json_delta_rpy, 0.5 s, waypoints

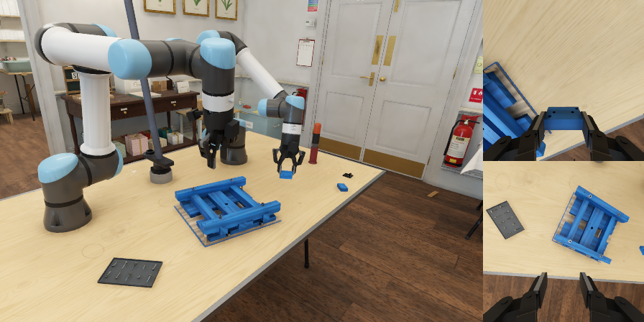R 557 -167 324, -16 16 -97, -16 97 19, 48. L 482 296 123, 10 -20 -97, 67 74 -8, 50. Camera 1106 -685 624, -62 69 -38, 73 68 4

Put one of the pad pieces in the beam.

{"right": {"position": {"x": -23.1, "y": 99.0, "z": -53.8}, "rotation": {"roll": 13.9, "pitch": 8.2, "yaw": 11.8}}, "left": {"position": {"x": -0.8, "y": -125.4, "z": 61.1}, "rotation": {"roll": -19.5, "pitch": -10.8, "yaw": -3.9}, "grip": 0.47}}
